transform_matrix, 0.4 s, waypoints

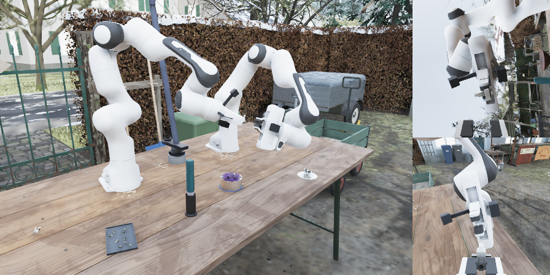R 462 -17 1092, 40 85 -34, 90 -43 -1, 9. L 492 65 1062, -40 -83 40, 3 -44 -90, 17. Camera 1232 -954 1387, -69 66 -30, 69 72 0
right matrix: 0.152 0.904 0.399 0.462 0.307 -0.427 0.851 -0.017 0.939 -0.007 -0.343 1.092; gripper: 0.009
left matrix: -0.915 0.032 -0.403 0.492 0.348 -0.445 -0.825 0.065 -0.206 -0.895 0.395 1.062; gripper: 0.017

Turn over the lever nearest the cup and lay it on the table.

right matrix: 0.144 0.905 0.400 0.462 0.308 -0.426 0.851 -0.017 0.940 0.001 -0.341 1.092; gripper: 0.000
left matrix: -0.910 -0.190 -0.368 0.487 0.413 -0.467 -0.782 0.046 -0.023 -0.864 0.504 1.052
